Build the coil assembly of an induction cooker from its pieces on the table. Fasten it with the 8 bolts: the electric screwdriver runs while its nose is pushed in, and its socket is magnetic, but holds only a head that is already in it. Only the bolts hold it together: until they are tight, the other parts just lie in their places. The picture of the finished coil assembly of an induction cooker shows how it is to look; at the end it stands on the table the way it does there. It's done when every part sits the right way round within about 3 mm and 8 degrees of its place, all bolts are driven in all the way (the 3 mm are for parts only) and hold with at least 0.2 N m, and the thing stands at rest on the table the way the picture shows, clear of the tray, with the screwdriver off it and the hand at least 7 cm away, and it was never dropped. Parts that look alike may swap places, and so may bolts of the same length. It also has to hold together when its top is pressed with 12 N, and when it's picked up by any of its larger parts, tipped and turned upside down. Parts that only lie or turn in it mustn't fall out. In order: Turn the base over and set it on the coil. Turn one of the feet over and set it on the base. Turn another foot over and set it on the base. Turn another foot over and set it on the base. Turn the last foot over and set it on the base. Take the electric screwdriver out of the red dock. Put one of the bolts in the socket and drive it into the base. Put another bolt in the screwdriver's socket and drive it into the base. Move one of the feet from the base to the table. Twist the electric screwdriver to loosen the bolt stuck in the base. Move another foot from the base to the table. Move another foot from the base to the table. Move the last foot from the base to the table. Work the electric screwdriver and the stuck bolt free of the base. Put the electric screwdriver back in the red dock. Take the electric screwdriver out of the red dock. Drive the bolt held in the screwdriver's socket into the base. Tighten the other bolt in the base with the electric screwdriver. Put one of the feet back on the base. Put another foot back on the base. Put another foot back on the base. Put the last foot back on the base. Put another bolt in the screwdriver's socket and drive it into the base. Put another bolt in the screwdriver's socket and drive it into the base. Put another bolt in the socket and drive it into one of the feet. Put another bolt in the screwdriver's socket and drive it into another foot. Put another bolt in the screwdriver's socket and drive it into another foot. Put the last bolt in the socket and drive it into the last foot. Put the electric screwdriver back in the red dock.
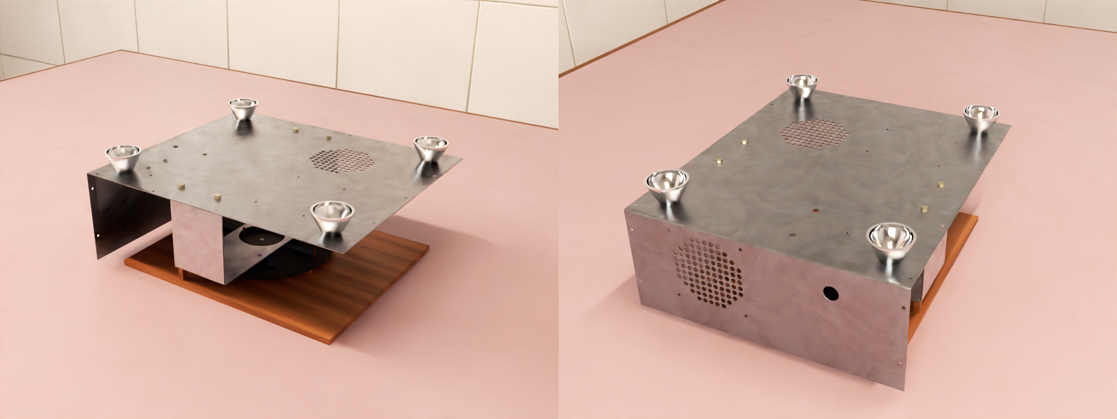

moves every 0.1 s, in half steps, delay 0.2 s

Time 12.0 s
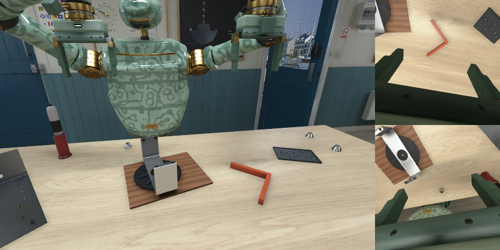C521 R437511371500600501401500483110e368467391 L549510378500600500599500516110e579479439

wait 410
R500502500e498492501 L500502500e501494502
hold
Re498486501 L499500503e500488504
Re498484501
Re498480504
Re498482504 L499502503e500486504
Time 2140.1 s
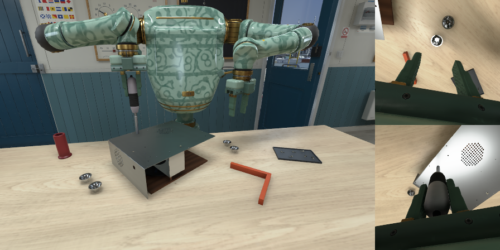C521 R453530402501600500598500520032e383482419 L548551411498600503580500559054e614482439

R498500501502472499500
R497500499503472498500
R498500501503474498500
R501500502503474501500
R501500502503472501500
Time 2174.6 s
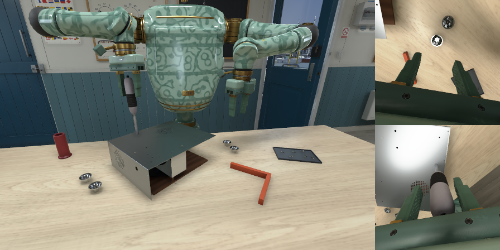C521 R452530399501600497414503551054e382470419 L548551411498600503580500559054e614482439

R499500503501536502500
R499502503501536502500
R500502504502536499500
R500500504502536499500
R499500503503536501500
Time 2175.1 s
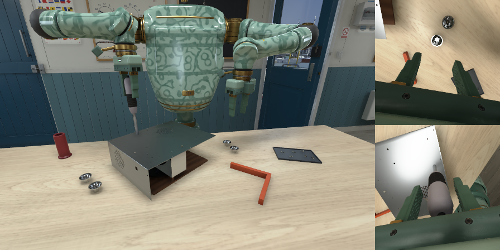C521 R452531400500600498434501575054e382472418 L548551411498600503580500559054e614482439

R499502503503536501500
R501502502502536499500
R501500502502536499500
R501500502500536500500
R500500500500536500500
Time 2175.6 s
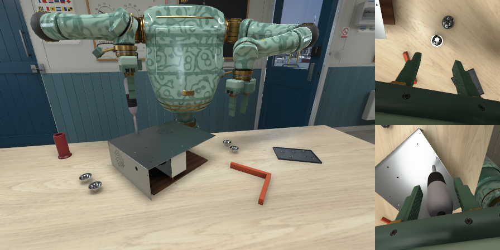C521 R452531400499600501468499595054e382474418 L548551411498600503580500559054e614482439

R500500500500536500500
R499500503500536500500
R499498503500536500500
R498498501498536501500
R500500500498536501500
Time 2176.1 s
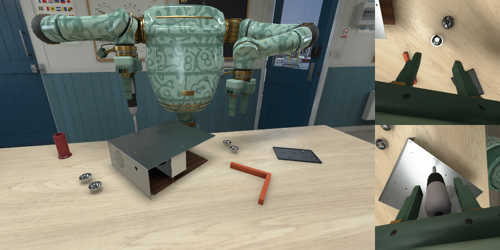C521 R452531400500600501503499600054e382476419 L548551411498600503580500559054e614482439

R501500502500534500500
R498498501500534500500
R498500501500536500500
R500500500499536498500
R500500500500536500500
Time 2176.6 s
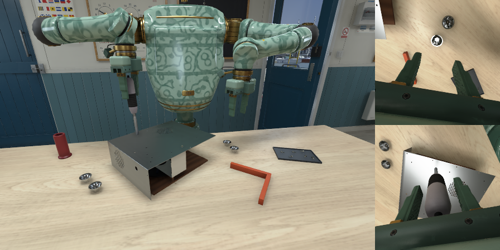C521 R452531400500600501537499593054e382477419 L548551411498600503580500559054e614482439

R501500502500536500500
R503500501500536500500
R501500502500536500500
R501500502500538500500
R500498500500536500500
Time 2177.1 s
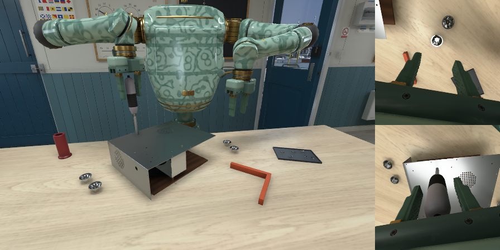C521 R452531400500600501564499577054e382479419 L548551411498600503580500559054e614482439

R500500500500536500500
R501500502500536500500
R501500502500536500500
R500500500498536501500
R500498500498536501500
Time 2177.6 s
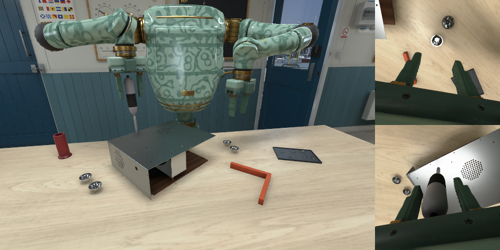C521 R452532400500600501589499546054e383482419 L548551411498600503580500559054e614482439

R499498503500536500500
R498500501500536500500
R500498500500534500500
R500498500500522500500
hold
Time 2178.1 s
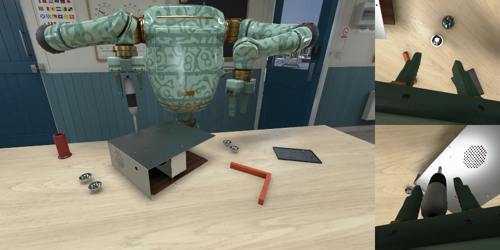C521 R452531400500600501599500517054e383483420 L548551411498600503580500559054e614482439

hold
hold
hold
hold
hold
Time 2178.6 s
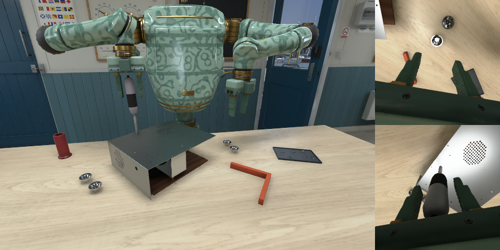C521 R452531400500600501599500514054e383483420 L548551411498600503580500559054e614482439

hold
hold
hold
hold
hold
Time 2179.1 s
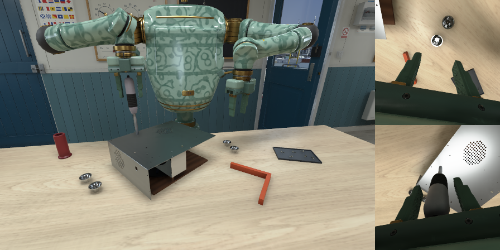C521 R452531400500600501599500514054e383483420 L548551411498600503580500559054e614482439

hold
hold
hold
hold
hold
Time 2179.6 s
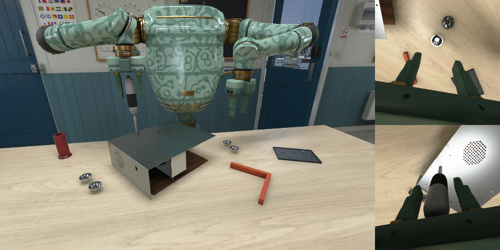C521 R452531400500600501599500514054e383483420 L548551411498600503580500559054e614482439

hold
hold
hold
hold
hold
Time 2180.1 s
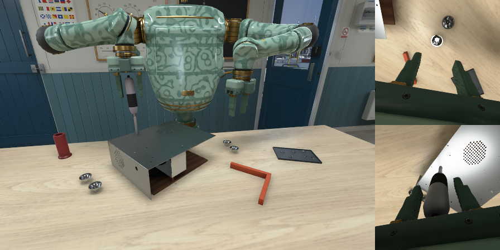C521 R452531400500600501599500514054e383483420 L548551411498600503580500559054e614482439

hold
hold
hold
hold
hold
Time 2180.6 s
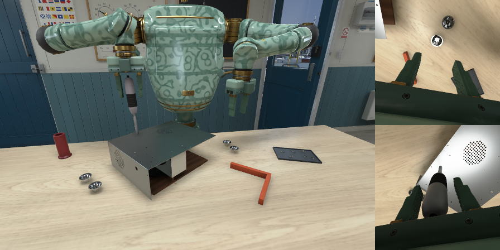C521 R452531400500600501599500514054e383483420 L548551411498600503580500559054e614482439

hold
hold
hold
hold
hold
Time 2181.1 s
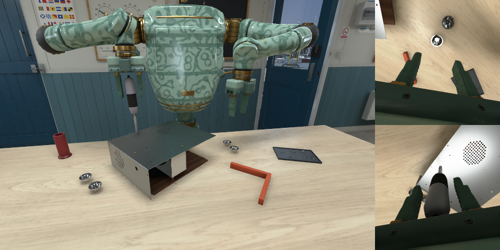C521 R452531400500600501599500514054e383483420 L548551411498600503580500559054e614482439

hold
hold
hold
hold
hold
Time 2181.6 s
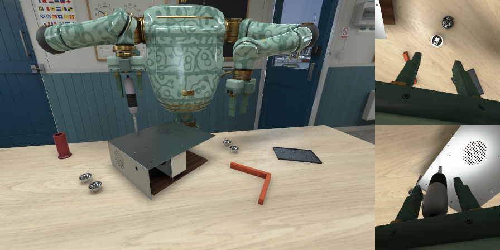C521 R452531400500600501599500514054e383483420 L548551411498600503580500559054e614482439

hold
hold
hold
hold
hold
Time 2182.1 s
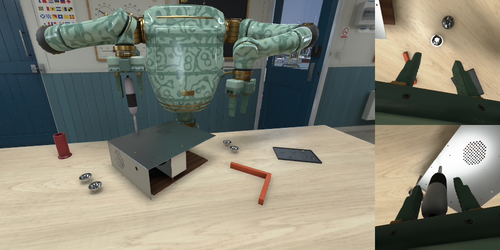C521 R452531400500600501599500514054e383483420 L548551411498600503580500559054e614482439

hold
hold
R498498501
hold
R498498501500500500491
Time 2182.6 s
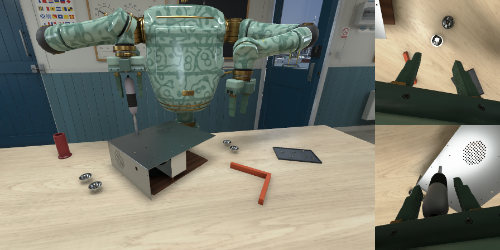C521 R452531400500600501599500514054e383483420 L548551411498600503580500559054e614482439

R500500500
R500500500500500500491
hold
R501498502500500500491
hold
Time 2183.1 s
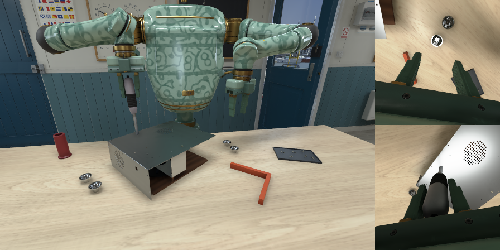C521 R452531400500600501599500514036e383483420 L548551411498600503580500559054e614482439

hold
hold
R494498501
R494498501500500504491
hold
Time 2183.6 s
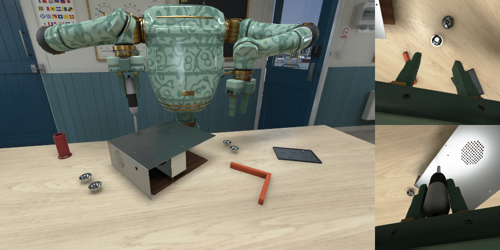C521 R453531400503600500599497514032e382484420 L548551411498600503580500559054e614482439

hold
hold
hold
hold
hold
